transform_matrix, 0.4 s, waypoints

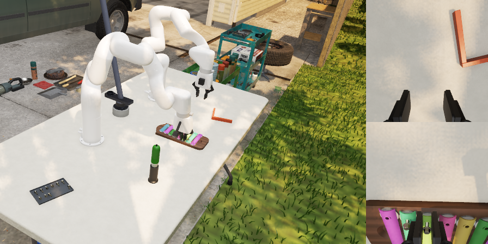R 459 -57 49, 4 19 -98, -100 -3 -4, 11. L 389 302 150, 0 0 -100, 100 4 0, 45. Camera 1058 -1475 1010, -35 80 -49, 88 46 12
right matrix: 0.041 -0.999 0.036 0.459 -0.982 -0.033 0.187 -0.057 -0.186 -0.043 -0.982 0.049; gripper: 0.011
left matrix: -0.043 0.999 0.000 0.389 0.999 0.043 -0.001 0.302 -0.001 0.000 -1.000 0.150; gripper: 0.045

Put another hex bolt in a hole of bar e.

right matrix: 0.040 -0.998 0.041 0.458 -0.981 -0.032 0.192 -0.056 -0.191 -0.048 -0.980 0.048; gripper: 0.007
left matrix: -0.043 0.999 0.000 0.389 0.999 0.043 0.000 0.302 0.000 0.000 -1.000 0.150
